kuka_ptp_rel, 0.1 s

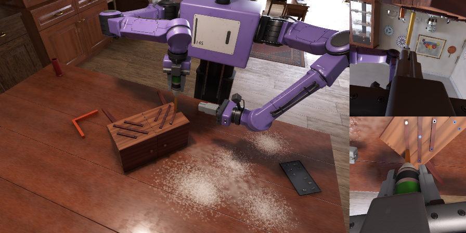R joints 93 33 98 111 -42 -121 106, 418 -59 286, 0 0 -100, 26 -97 0, 37. L joints 113 45 33 109 51 -60 56, 427 55 231, -10 -99 -14, 99 -10 0, 2. Torso joints 769. Base. Camera 1066 182 785, -68 -25 -69, -38 93 3

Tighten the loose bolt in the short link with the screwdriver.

R: PTP_REL {A1 0.06, A2 -0.03, A3 -0.03, A4 0.04, A5 0.02, A6 0.02, A7 0.06}
R: GRIP(27.0)
L: PTP_REL {A1 0.05, A2 0.07, A3 -0.04, A4 0.07, A5 -0.03, A6 0.01, A7 -0.03}
L: GRIP(0.0)
